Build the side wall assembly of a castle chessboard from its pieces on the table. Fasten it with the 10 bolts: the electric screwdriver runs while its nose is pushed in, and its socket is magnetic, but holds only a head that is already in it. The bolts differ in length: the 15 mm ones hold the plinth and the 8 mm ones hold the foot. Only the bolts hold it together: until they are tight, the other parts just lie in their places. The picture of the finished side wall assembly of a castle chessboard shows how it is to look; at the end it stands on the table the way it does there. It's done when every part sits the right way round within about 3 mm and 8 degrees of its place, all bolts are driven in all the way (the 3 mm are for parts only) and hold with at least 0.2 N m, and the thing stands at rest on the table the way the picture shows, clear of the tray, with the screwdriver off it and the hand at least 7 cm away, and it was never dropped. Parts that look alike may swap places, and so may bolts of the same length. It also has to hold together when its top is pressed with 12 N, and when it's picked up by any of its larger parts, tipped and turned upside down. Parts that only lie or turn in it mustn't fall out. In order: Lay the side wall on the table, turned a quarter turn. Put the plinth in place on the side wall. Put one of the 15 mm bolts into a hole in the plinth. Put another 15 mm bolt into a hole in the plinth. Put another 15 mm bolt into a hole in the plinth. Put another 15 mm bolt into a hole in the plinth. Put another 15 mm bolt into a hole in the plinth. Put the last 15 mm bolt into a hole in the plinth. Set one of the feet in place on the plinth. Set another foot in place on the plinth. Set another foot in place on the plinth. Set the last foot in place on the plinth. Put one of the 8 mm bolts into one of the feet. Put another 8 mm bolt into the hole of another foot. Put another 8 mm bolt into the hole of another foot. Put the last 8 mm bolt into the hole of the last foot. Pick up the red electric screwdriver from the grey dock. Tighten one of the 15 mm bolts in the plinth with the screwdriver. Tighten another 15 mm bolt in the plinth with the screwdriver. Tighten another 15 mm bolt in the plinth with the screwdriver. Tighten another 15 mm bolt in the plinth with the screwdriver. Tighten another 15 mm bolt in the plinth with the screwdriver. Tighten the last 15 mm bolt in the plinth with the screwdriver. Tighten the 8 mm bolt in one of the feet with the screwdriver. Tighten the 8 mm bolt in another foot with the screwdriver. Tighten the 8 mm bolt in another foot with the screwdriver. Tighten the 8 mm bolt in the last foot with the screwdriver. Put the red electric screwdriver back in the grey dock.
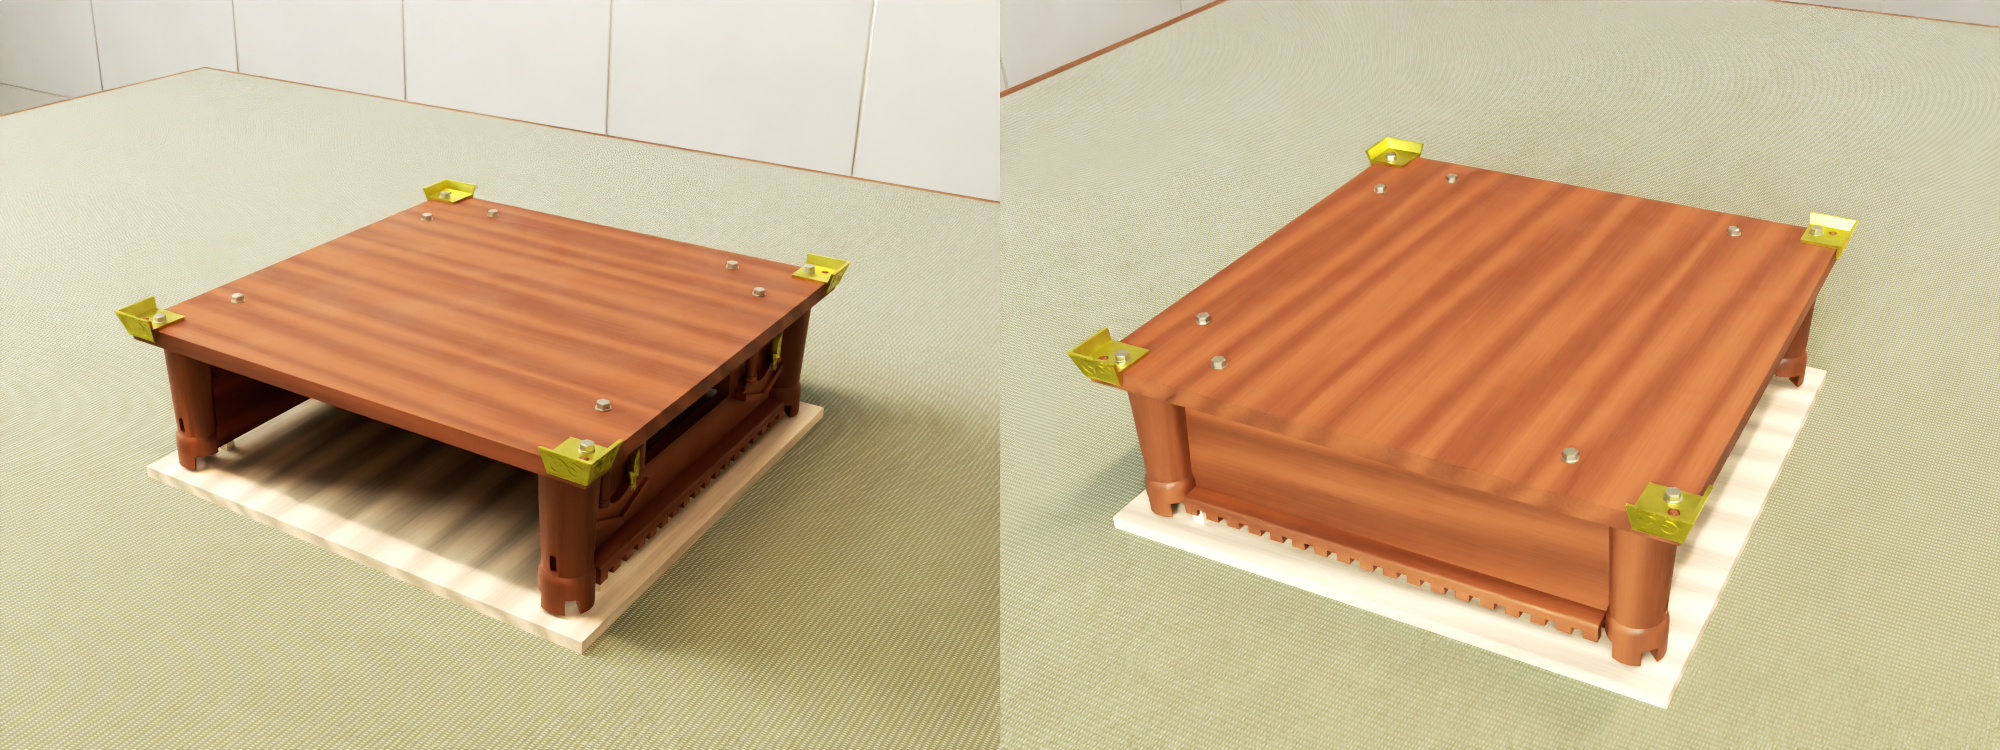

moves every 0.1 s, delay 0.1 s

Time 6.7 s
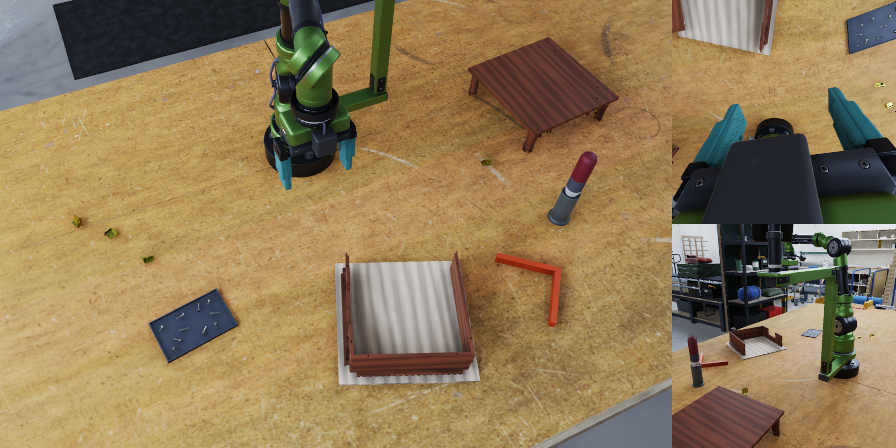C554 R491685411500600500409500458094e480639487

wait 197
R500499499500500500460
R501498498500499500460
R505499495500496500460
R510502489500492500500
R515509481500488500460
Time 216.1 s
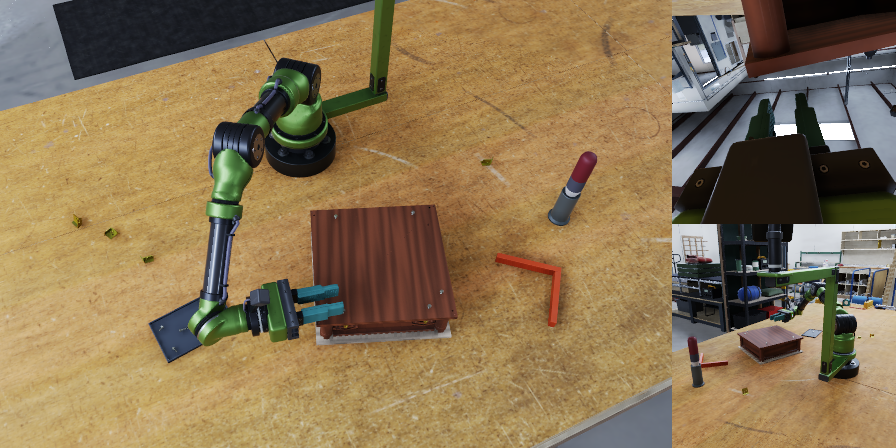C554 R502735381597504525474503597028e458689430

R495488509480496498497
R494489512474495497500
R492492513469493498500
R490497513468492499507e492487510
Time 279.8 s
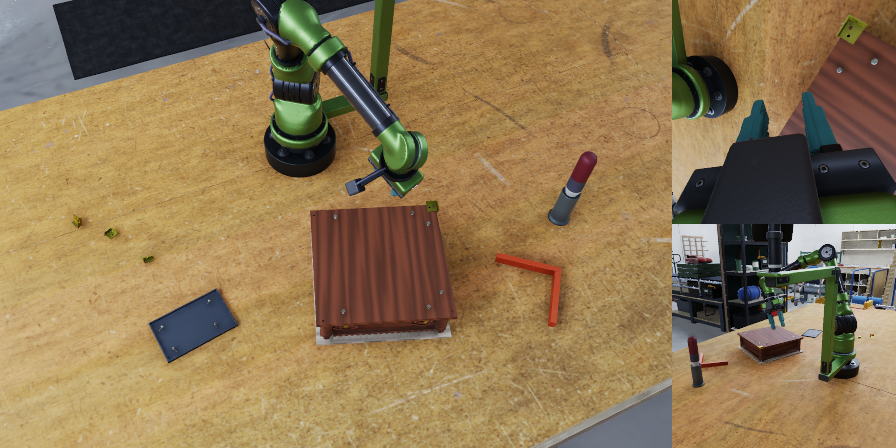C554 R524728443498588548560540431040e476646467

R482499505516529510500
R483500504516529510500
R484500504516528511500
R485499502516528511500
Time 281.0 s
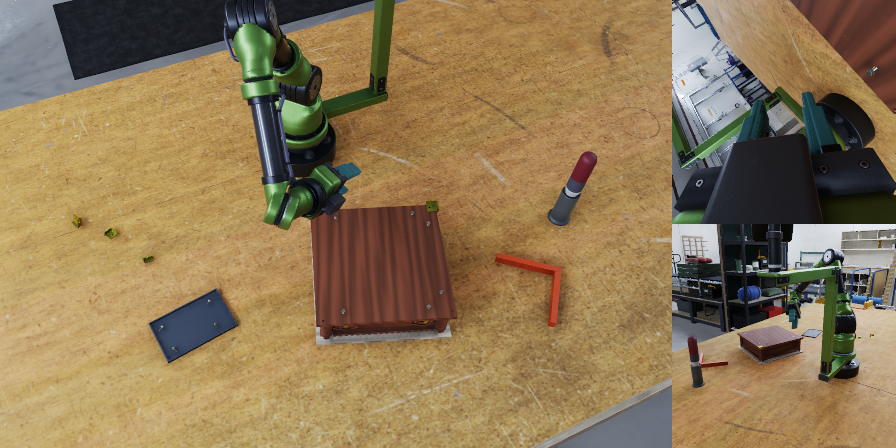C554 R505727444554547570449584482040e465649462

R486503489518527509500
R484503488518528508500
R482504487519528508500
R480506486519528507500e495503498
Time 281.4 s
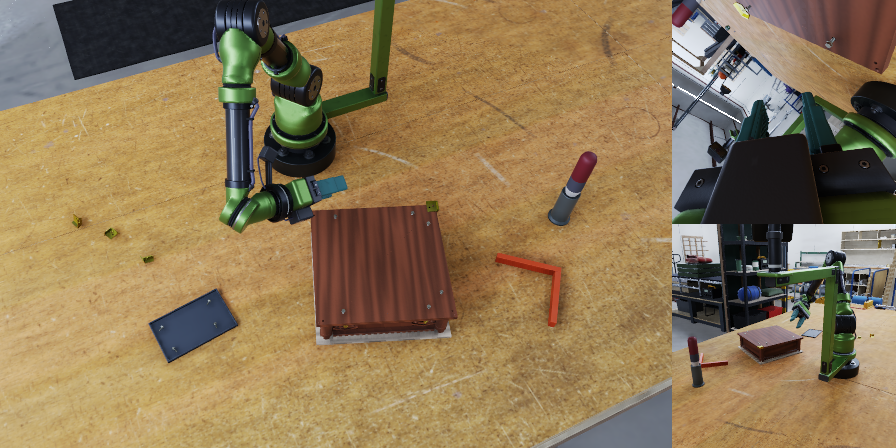C554 R499728438575538555441575529040e461651462

R478508485518528507500
R476509484518528507500
R471510484518528506500
R468511485518528505500e494504496
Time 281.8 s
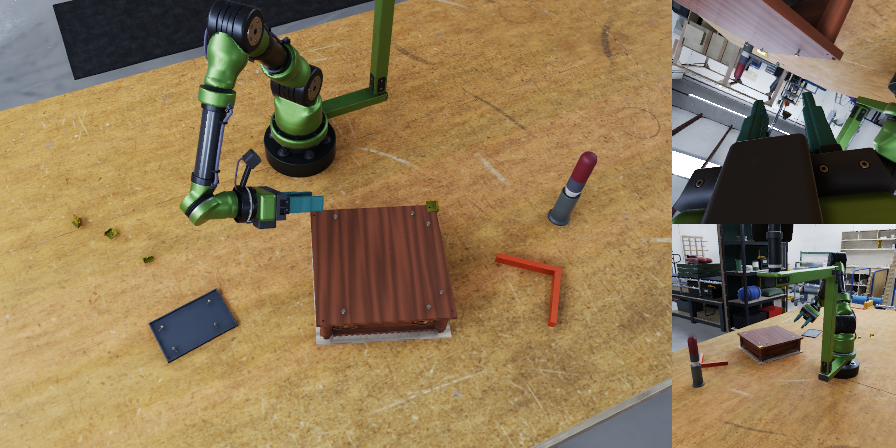C554 R489732432589535529455555571040e458652461

R466512485518529505500
R464512484517530504500
R460513485516530504500e494505496
R456514487516530504500
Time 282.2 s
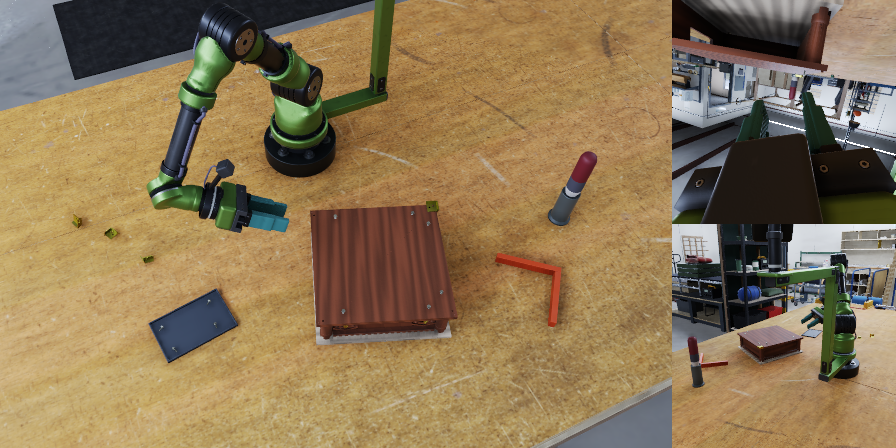C554 R473737425593537498490530595040e455654460

R466510491511523502500
R484504496505510501500
R497501499501502501500
hold
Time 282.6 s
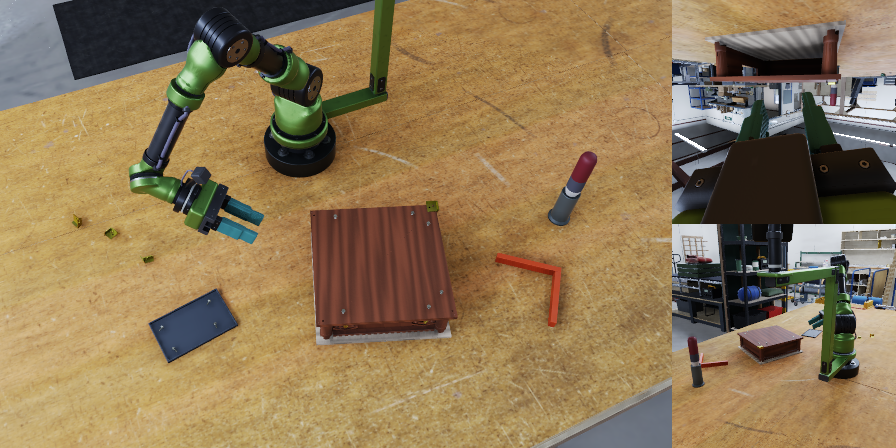C554 R462740421589542480515517598040e453656458

hold
R494501499501504500500
R474506497506515501500
R455511495511526502500
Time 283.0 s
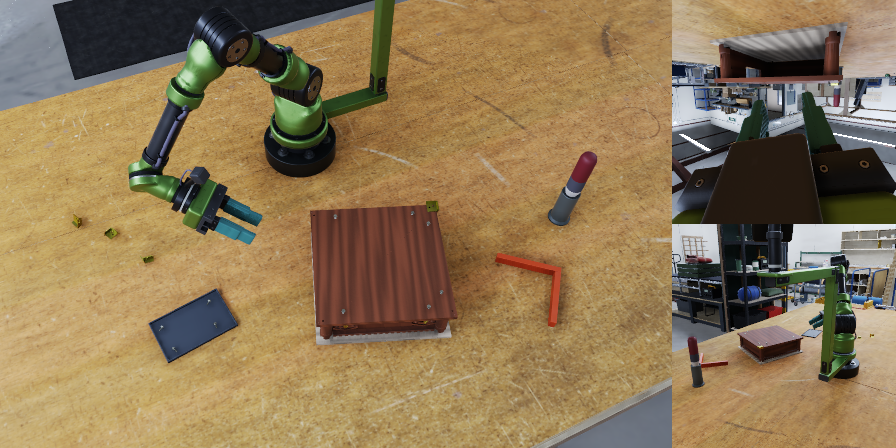C554 R460741421587543476520515597040e453655459

R447513496512530502500e495509491
R446513498510530502500
R445511501508529502500
R443509504507528502500
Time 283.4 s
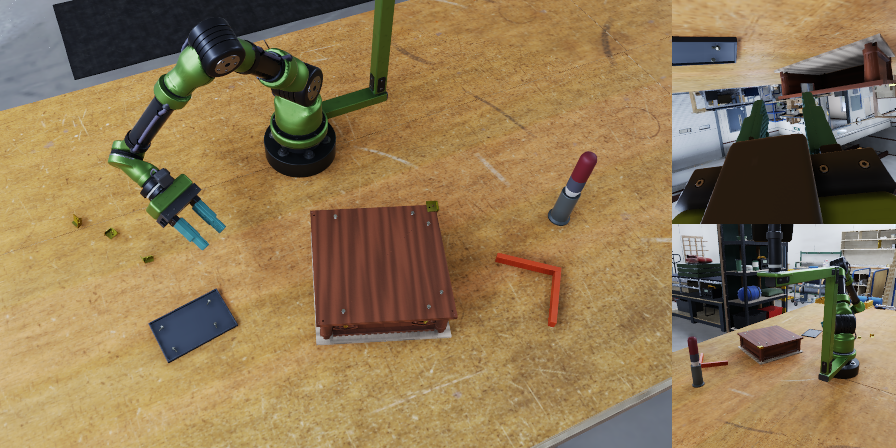C554 R437746419569551449559502581040e450659456

R443511506506527502500e491516488
R445514508504526502500e491521483
R450518509502523502500
R457522509502520502500e486525486
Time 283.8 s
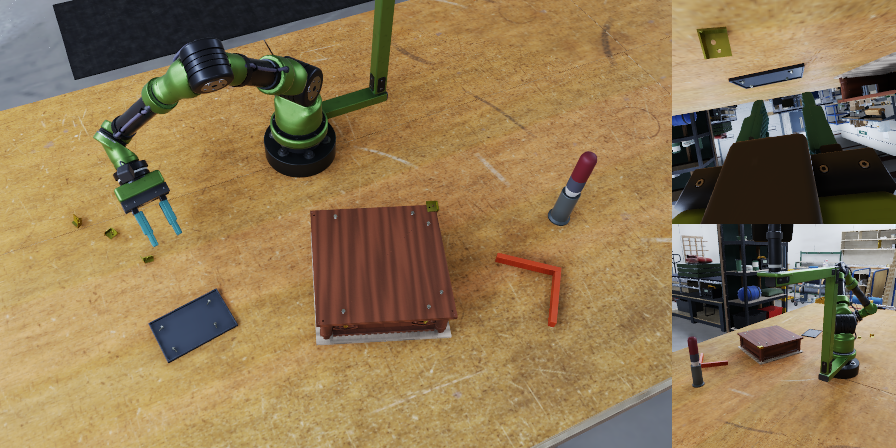C554 R413751422543557430586498552040e445665452

R470523507501514502500e490527483
R482521504500509502500
R491515502
R497509500
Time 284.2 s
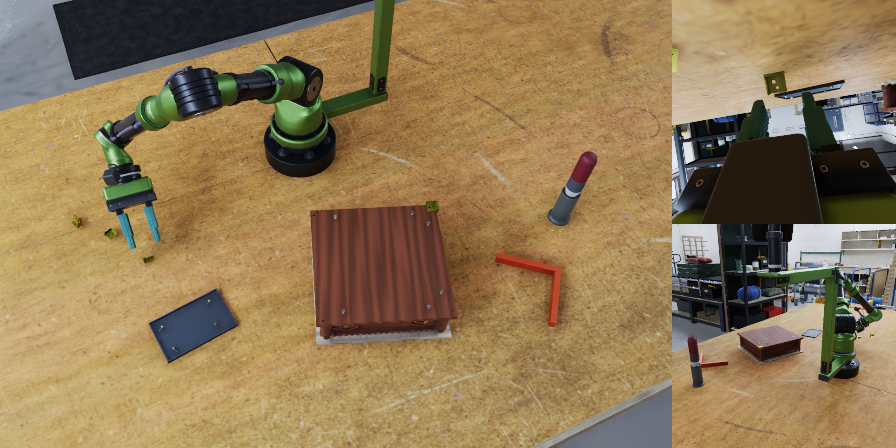C554 R401760425529559424594500535040e440675446

R500504499500501500500
hold
hold
hold
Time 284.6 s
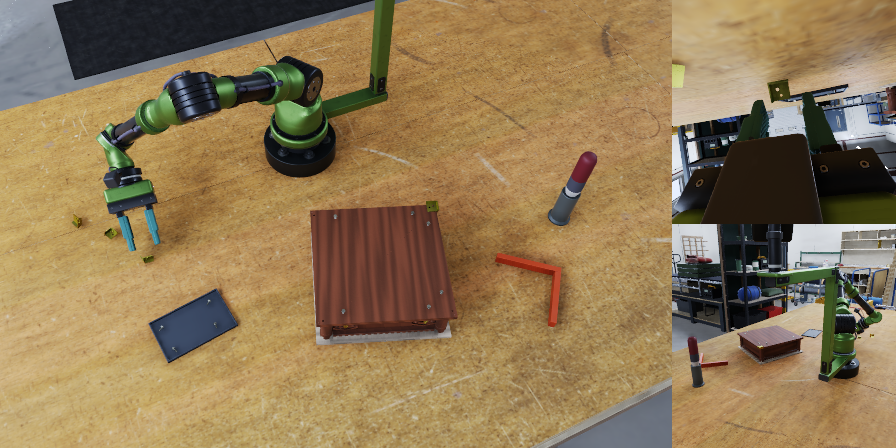C554 R401762425528559424594500534040e439677446

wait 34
R500500500500500500494
R499501499
R499502497
R500504495500501500500
R500506493
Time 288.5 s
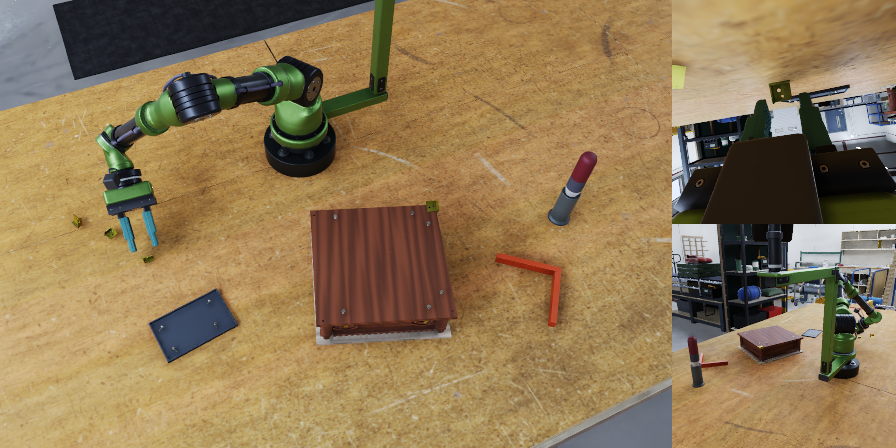C554 R401763424528559424594500534034e439677445

R500506492
R501505492
R502505494
R502504495
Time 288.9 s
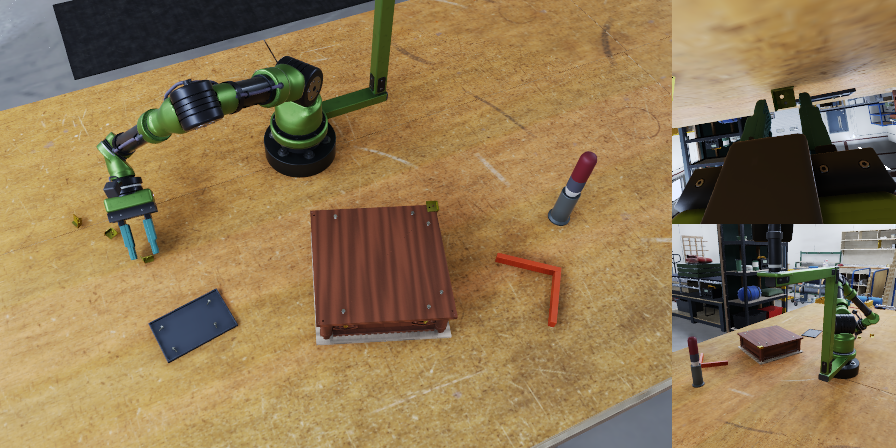C554 R401765421527559424594500533034e440680443

R502502496
R502502497
R501502498
R500502498
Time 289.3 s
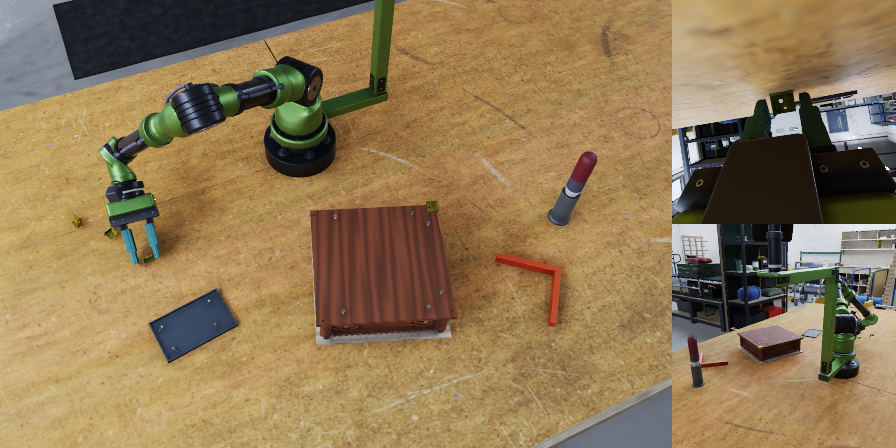C554 R402766419527559424594500533034e440680442

R500501499
hold
R500500500500501500466
hold
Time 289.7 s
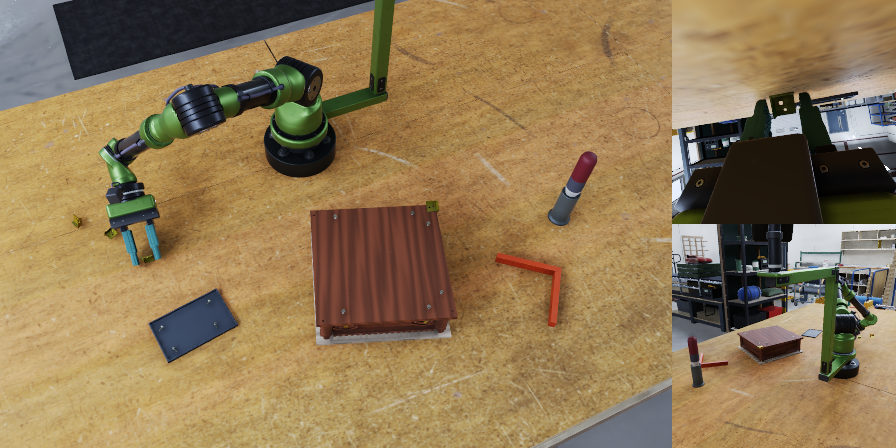C554 R402767419527559424594500533034e440681442

hold
hold
hold
hold
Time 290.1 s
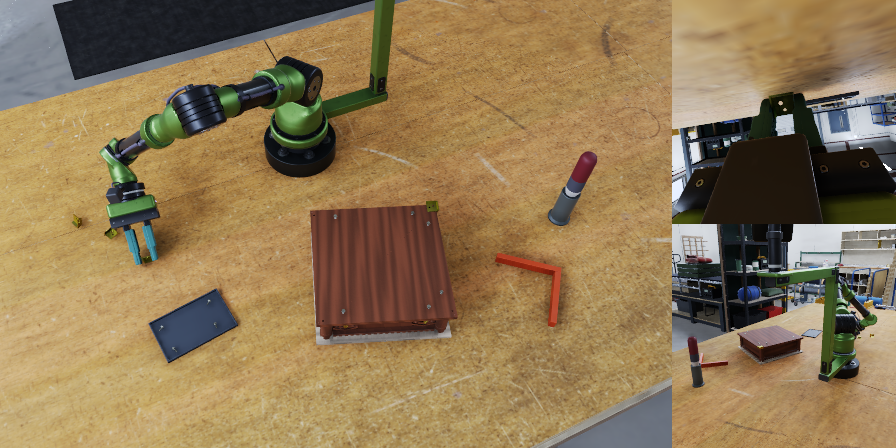C554 R402767419526559424595500532022e441681442

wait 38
R500498500
R500495501
R501492501501499501500
R504489500502498501500
R514488499505494502500
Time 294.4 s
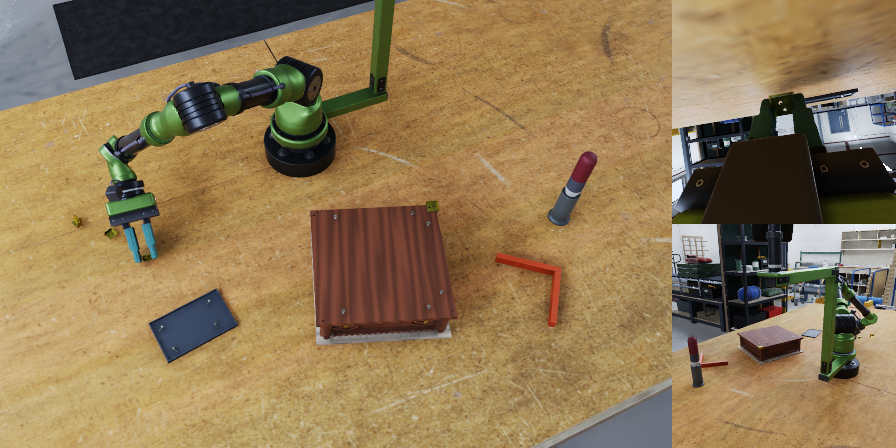C554 R402765419527559424594500533022e441679442

R525488499509489504500
R536491499513483506500e540483492
R544494501517479509500
R549498502518477511500
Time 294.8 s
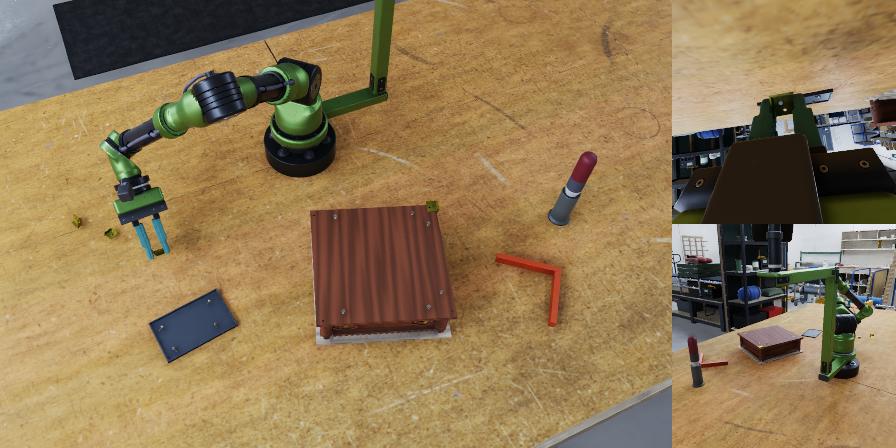C554 R412760419533570437588501547022e453672441

R551502502517476513500
R551504502516475515500
R550504502515475517500e571498504
R550505500514475518500
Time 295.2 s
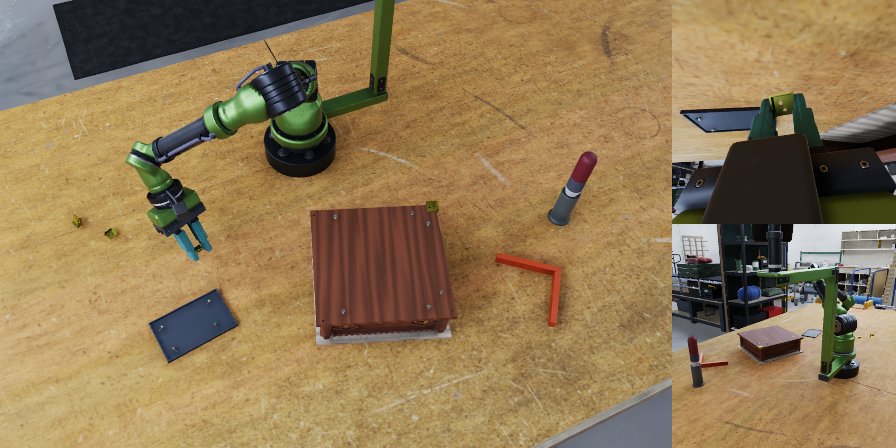C554 R434760420533589470566501575022e480667440

R550507499512476518500
R546509498509478518500
R541510497507480517500
R530511497505485512500
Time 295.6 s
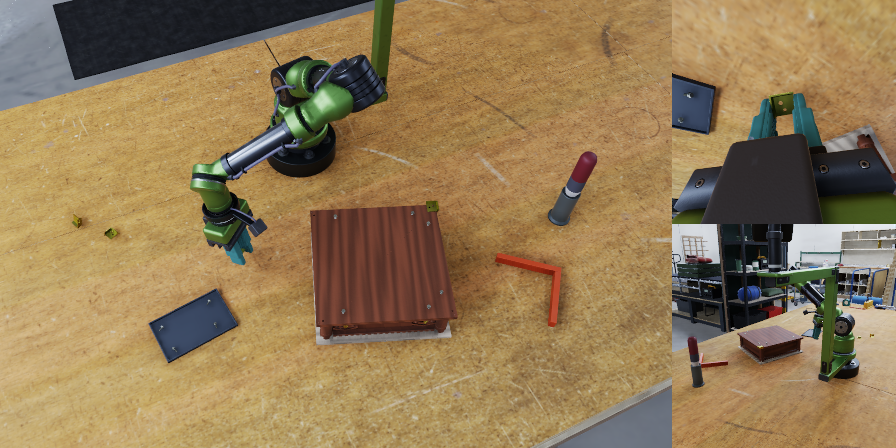C554 R454763420513599495535501594022e511669447

R519511498503490507500e527516510
R509510499501495503500
R504508499
R501506500
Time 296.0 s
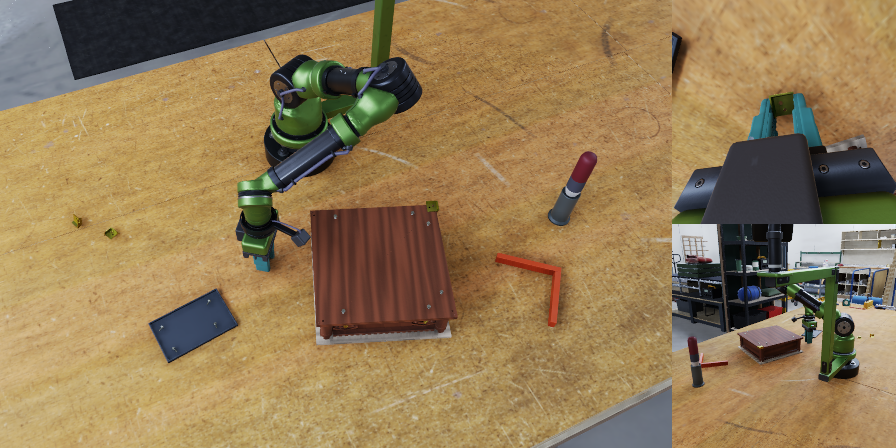C554 R463767419499600501519499598022e525676453

R500504500
R500503500
R500502500
hold
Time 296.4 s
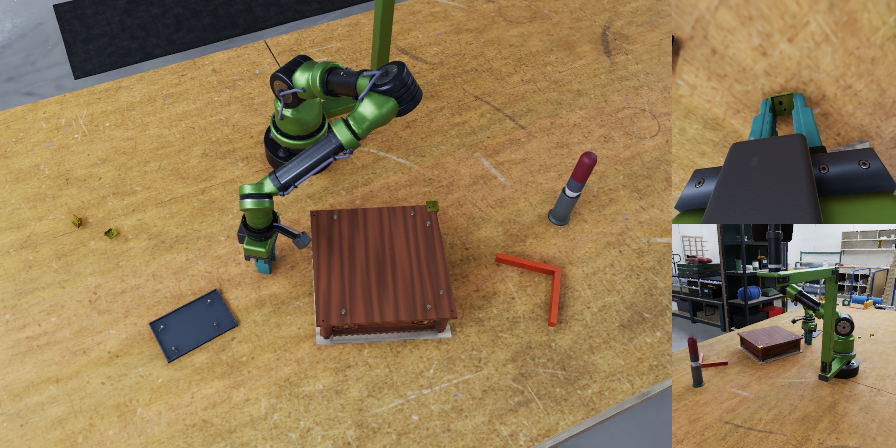C554 R464769419500600501519500598022e525677452

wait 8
R500501500500500501515
R500501500500500501512
hold
hold
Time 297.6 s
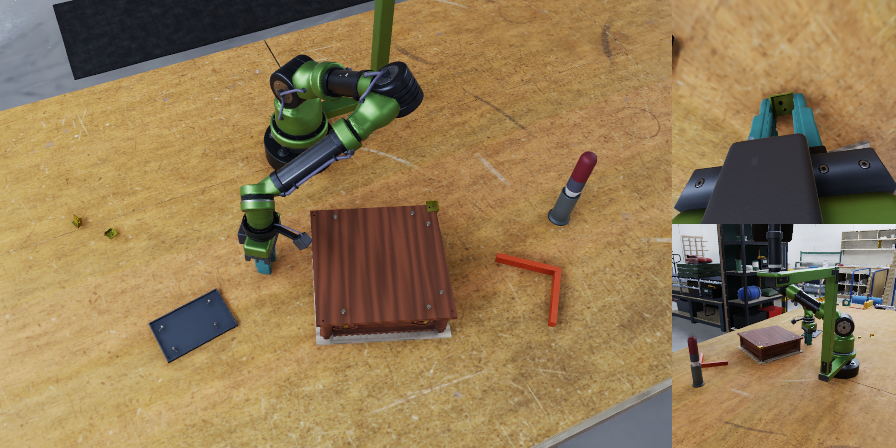C554 R464769419499600501519500598022e525677452

hold
hold
R500500500
R500498500
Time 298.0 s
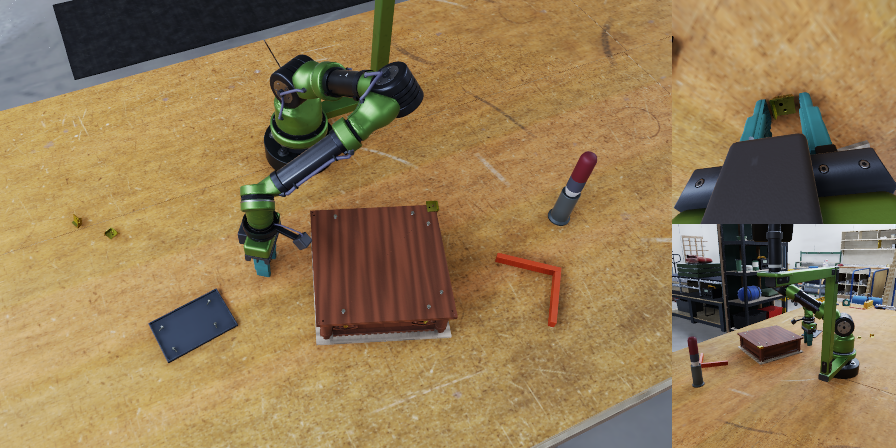C554 R464770419499600501519500598034e525677452

R500494500
R501489500
R500485500500500500506
R498484500
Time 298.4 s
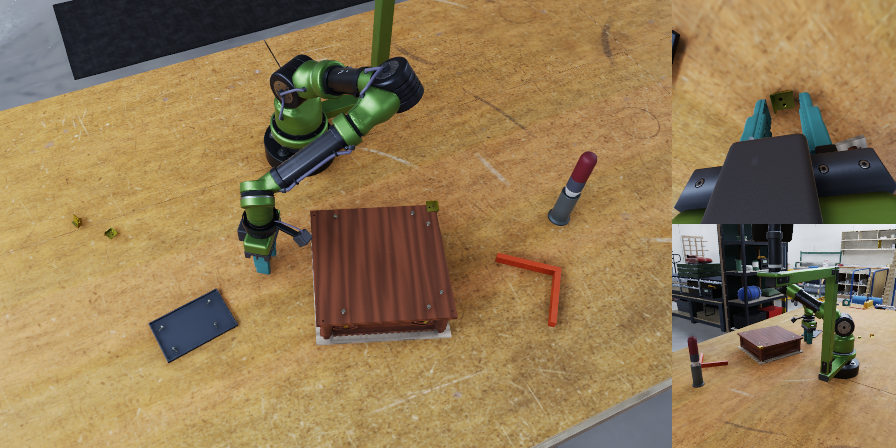C554 R464766419499600500519500598034e525676453

R497485500500500499500
R497489500
R497493500
hold
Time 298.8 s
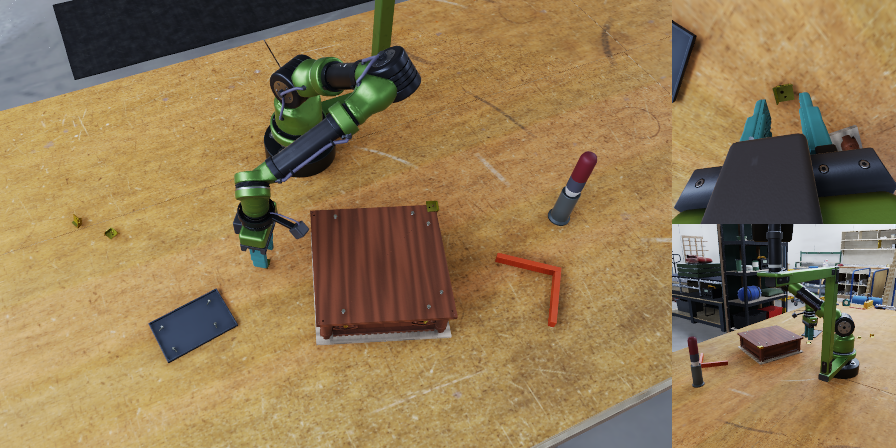C554 R463761419500600500519500598034e524672456

hold
hold
hold
hold
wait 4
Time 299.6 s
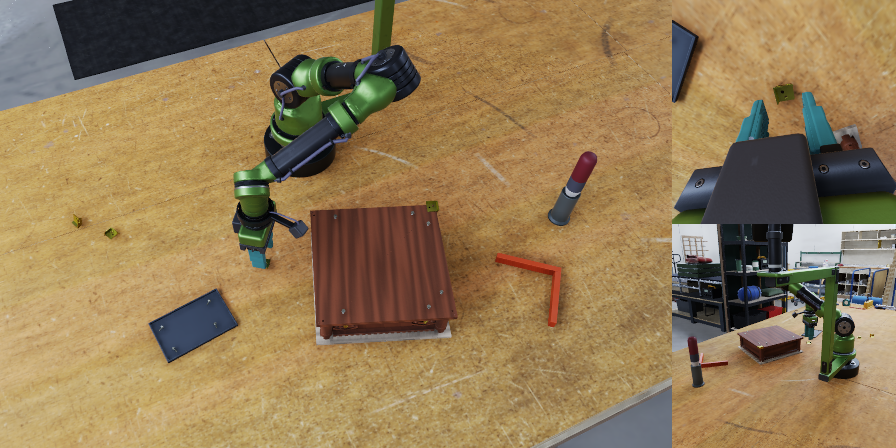C554 R463760419500600500519500598040e523671456

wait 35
R500501500500500500494
R500502500
R500505500
R499508500500500500504
R499510500
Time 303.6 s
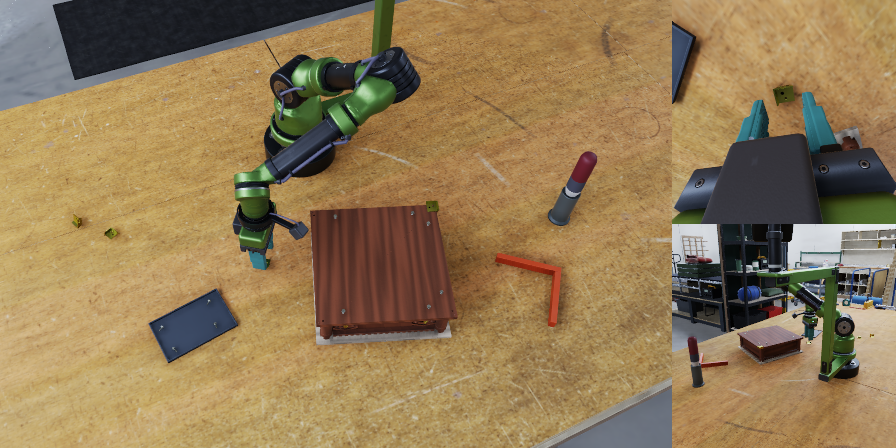C554 R463762419500600501519499598034e523672455

R499510500
R500509500
R500507499
R500505499
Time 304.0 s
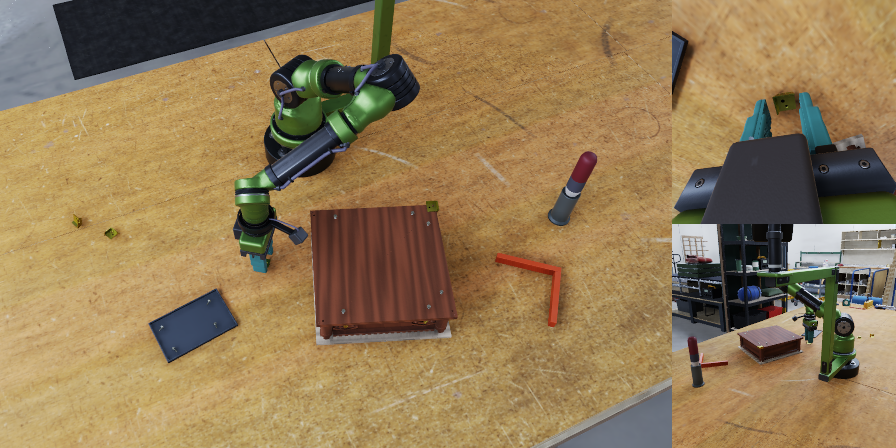C554 R462766419500600501519499598034e523674453

R500503500
R500503500
hold
R500501500
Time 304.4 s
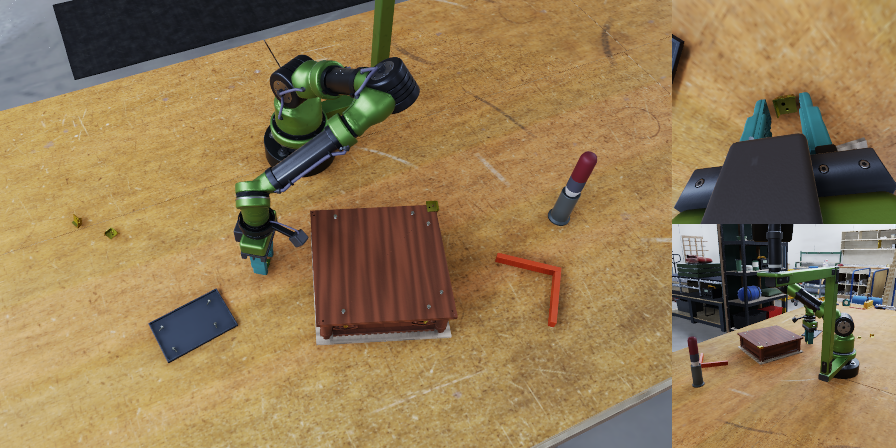C554 R462768419500600501519499598034e523675452

R500501500500500500466
hold
hold
hold
